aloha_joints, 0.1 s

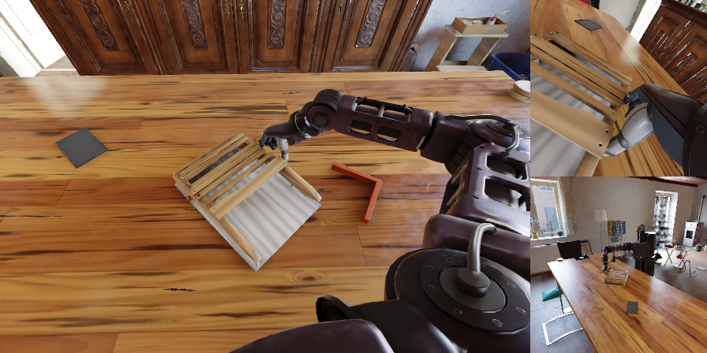R joints 62 68 -72 109 77 -47 23, 487 -215 53, -9 22 -97, 93 36 -1, 53, tips 12 -5 104, 12 84 105, 5 37 63, -8 34 55, -17 33 50. Torso joints 559. Base. Head -24 53. Camera 118 -34 511, 55 -24 -80, -41 -91 0
[1.077, 1.190, -1.249, 1.895, 1.342, -0.824, 0.406, 0.66, 0.012, -0.005, 0.104, 0.012, 0.084, 0.105, 0.005, 0.037, 0.063, -0.008, 0.034, 0.055, -0.017, 0.033, 0.050, 0.559, 0.000, 0.000, 0.000, -0.419, 0.926]

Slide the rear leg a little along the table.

[1.074, 1.189, -1.251, 1.909, 1.332, -0.824, 0.425, 0.64, 0.016, -0.004, 0.104, 0.013, 0.084, 0.106, 0.005, 0.037, 0.063, -0.008, 0.034, 0.055, -0.017, 0.033, 0.049, 0.559, 0.000, 0.000, 0.000, -0.419, 0.926]
